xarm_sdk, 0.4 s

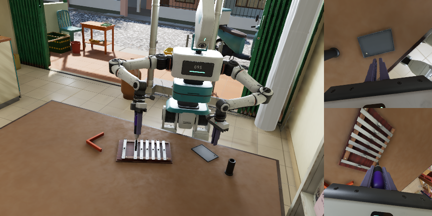R 522 -339 925, 39 2 -92, 84 41 37, 30. L 419 132 825, 0 0 -100, -85 -53 0, 10. Base. Camera 1704 -251 1703, -89 3 -46, -2 100 9
right.set_servo_cartesian([522.3, -339.5, 924.6, 158.3, 8.0, 112.8])
right.set_gripper_position(202)
left.set_servo_cartesian([419.4, 131.9, 825.3, 179.9, 0.2, -57.7])
left.set_gripper_position(65)
base.move(0.0, 0.0, 0.0)

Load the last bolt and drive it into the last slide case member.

right.set_servo_cartesian([522.2, -339.4, 925.6, 158.3, 8.0, 112.8])
right.set_gripper_position(138)
left.set_servo_cartesian([461.2, 148.6, 800.1, 180.0, -0.1, -83.8])
left.set_gripper_position(92)
